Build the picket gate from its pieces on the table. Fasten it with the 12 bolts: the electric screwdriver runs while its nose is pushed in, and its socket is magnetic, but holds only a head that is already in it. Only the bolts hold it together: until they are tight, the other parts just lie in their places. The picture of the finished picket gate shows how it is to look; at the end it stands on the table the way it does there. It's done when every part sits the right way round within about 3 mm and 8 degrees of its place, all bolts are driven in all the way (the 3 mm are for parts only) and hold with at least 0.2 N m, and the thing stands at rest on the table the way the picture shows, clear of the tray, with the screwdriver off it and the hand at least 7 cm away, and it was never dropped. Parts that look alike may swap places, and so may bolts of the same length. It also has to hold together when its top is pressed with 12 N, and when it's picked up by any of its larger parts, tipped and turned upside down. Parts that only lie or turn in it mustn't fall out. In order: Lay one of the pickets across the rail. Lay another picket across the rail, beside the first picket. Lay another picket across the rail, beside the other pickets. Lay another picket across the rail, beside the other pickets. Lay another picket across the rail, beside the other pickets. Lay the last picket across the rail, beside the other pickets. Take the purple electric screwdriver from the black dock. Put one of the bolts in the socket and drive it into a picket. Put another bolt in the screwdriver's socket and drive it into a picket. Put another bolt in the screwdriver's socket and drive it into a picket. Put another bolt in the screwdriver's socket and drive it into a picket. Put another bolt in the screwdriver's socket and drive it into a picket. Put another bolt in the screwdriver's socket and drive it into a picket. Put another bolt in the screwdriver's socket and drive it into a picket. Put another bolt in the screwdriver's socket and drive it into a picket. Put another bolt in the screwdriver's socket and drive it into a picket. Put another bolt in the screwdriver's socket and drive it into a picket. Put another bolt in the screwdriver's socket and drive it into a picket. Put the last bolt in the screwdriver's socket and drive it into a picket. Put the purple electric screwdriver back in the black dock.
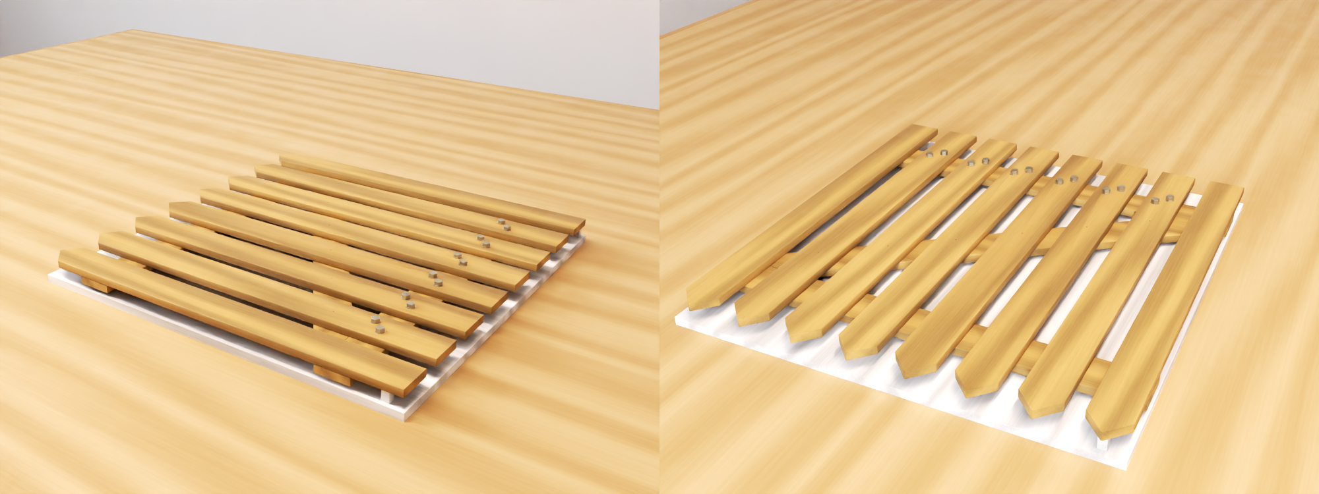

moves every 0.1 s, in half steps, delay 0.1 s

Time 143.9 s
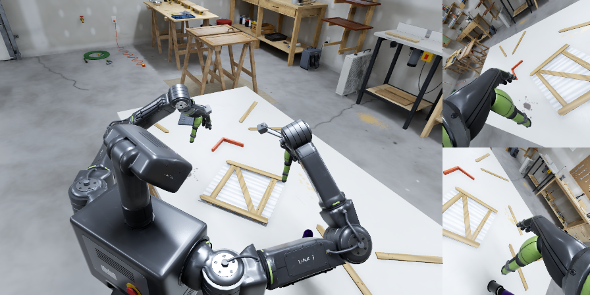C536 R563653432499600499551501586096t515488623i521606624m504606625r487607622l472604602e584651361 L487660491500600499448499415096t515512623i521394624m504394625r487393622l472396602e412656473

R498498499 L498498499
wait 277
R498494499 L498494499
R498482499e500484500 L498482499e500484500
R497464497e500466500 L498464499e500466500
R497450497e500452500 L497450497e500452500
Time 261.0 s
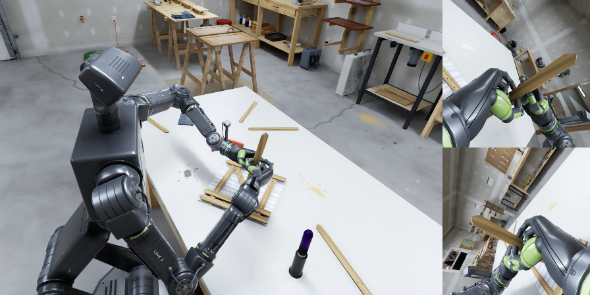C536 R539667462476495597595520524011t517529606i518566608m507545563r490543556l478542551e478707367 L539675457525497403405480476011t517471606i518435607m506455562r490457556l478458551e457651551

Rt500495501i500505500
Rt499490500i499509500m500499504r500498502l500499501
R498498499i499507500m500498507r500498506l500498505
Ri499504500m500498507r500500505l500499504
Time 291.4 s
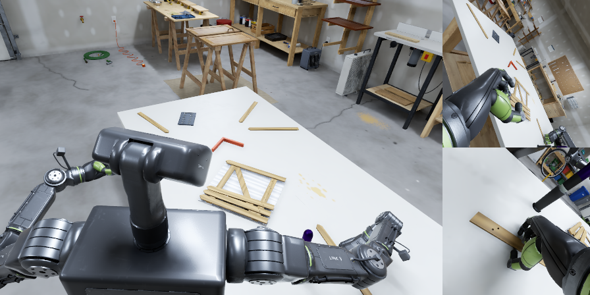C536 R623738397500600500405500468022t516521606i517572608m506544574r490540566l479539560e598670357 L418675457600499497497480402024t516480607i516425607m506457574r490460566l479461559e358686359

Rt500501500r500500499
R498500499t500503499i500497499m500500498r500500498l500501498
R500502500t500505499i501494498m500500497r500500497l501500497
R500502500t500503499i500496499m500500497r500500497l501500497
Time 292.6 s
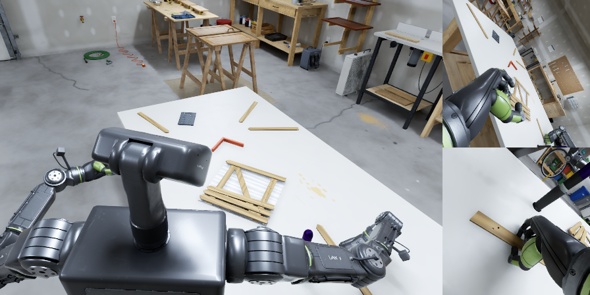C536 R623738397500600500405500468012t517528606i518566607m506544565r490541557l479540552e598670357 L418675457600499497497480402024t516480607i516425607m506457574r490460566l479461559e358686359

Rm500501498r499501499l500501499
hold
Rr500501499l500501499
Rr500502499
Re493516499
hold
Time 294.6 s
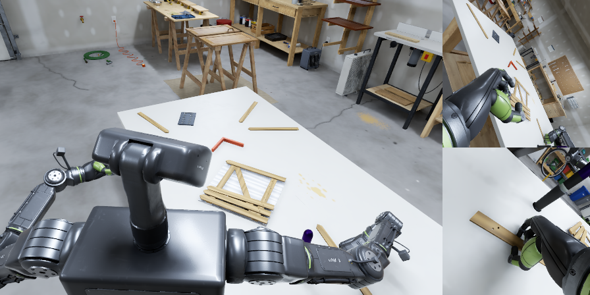C536 R623738397500600500405500468012t517528606i518566607m506545563r490543556l478542551e597672357 L418675457600499497497480402024t516480607i516425607m506457574r490460566l479461559e358686359

R497476500500500497500 L507498498
R496464502498504496500 L510498498
R491458505494508492500e515474479 L510498498
R484454507490512487500e520462475 L510498498
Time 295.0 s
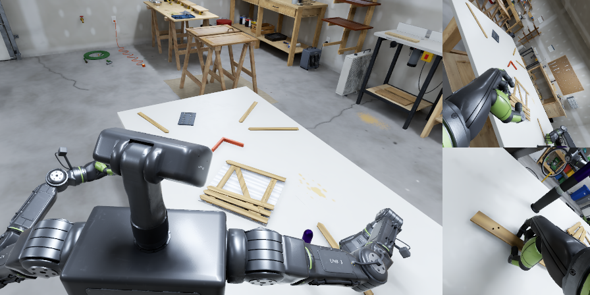C536 R622733397502600499405502470012t517528606i517566607m506545563r490543556l478542551e599669353 L420675457600499498497480402024t516480607i516425607m506457574r490460566l479461559e358687360

R476450511484518482500 L511498499
R470450514481522479500 L513500497
R469450516482524478500e512468492 L511500499
R470448514482524478500e513460497 L511498499
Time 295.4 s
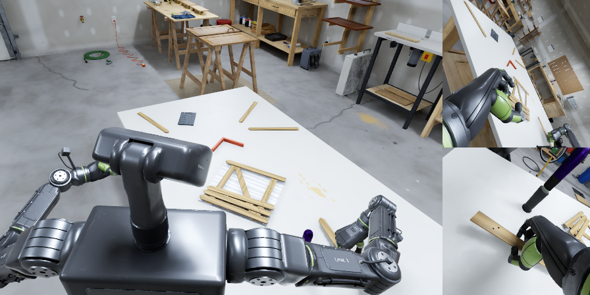C536 R618724399514598487403511480012t517528606i517566607m506545563r490543556l478542551e602664350 L422675456600499497497480402024t516480607i516425607m506457574r490460566l479461559e359687360

R470448514481522476500 L511498499
R469448516481522476500 L511500496
R469448516483524476500e504482514 L511500496
R467448515483524476500 L513498497
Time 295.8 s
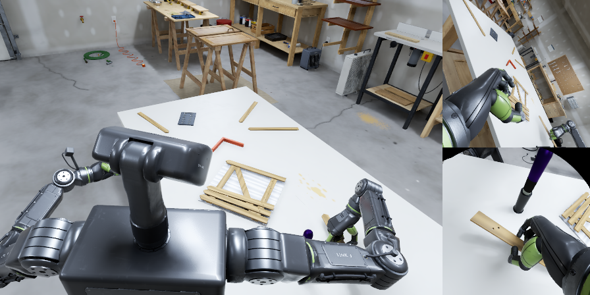C536 R613713402528591470404527494012t517528606i517566607m506545563r490543556l478542551e603658351 L425675456600499497497480402024t516480607i516425607m506457574r490460566l479461559e359687360

R469448513483524476500e499484523 L511496499
R469448516483522476500e498484527 L510496498
R469446516485522475500e497484532 L510498498
R467450515485522475500e497478532 L511500499
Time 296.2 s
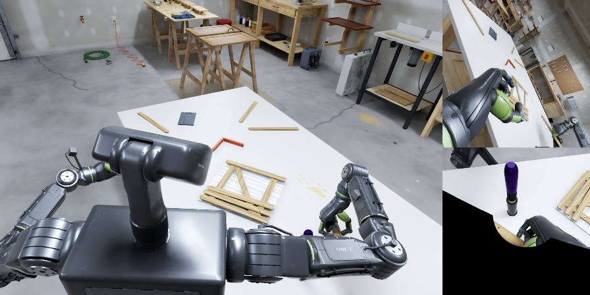C536 R606701405538579452412547507012t517528606i517566607m506545563r490543556l478542551e603654358 L428675456600499497497480402024t516480607i516425607m506457574r490460566l479461559e360687361

R470450514486520476500e500460531 L511496499
R473454514489518478500e500452528 L511500496
R474454513491518480500e498450527 L509498495
R474452513489518478500e496446530 L508498496
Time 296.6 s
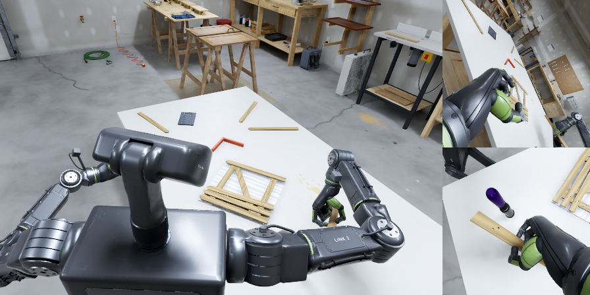C536 R600690408543567439423562514012t517528606i517566607m506545563r490543556l478542551e603644364 L431675456600499497497480402024t516480607i516425607m506457574r490460566l479461559e360687362

R473458514489518476500e492450535 L510502498
R470462517490518474500e488452537 L511498499e498502506
R468472517492520472500e485460540 L511498499
R466480516491522470500e481470542 L511500496e499504504
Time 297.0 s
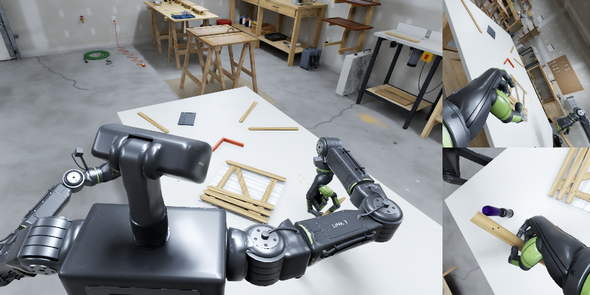C536 R595682411545555430436574517012t517528606i517566607m506545563r490543556l478542551e601636370 L433675456600499498497480402024t516480607i516425607m506457574r490460566l479461559e360687362

R464484519491520470500e478470546 L511494496
R464490519491520470500e475476547 L513502497
R462488521495520468500e470472546 L511494499e499502507
R461488522498520467500 L513500497
